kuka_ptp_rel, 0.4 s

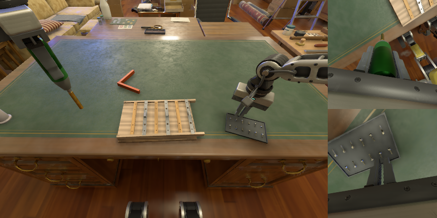R joints 100 55 -122 97 -86 65 -109, 449 -301 37, 0 1 -100, 51 86 1, 7. L joints 105 59 -81 110 -74 108 9, 390 256 280, 0 -1 -100, -71 -71 0, 38. Torso joints 352. Base. Head 0 50. Camera 117 0 461, 64 0 -77, 0 -100 0

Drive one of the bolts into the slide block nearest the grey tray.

R: PTP_REL {A1 -0.49, A2 -0.15, A3 -0.07, A4 -0.21, A5 -0.26, A6 -0.39, A7 -1.24}
R: GRIP(8.3)
L: GRIP(0.0)
